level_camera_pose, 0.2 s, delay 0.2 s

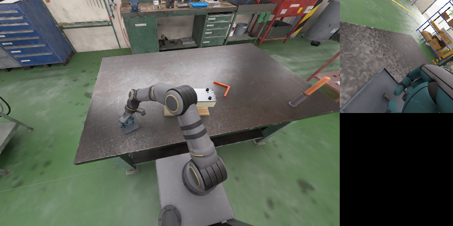R -258 619 360, 0 100 0, -83 0 -56, 5, tips 15 27 90, 15 52 92, 5 36 62. Base. Camera 1390, 0 81 59, 100 0 0
R436655340500600500417500444005t500500500i500500500m500500500 B500500500

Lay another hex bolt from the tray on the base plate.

R436656339500600500417500444004t500501500
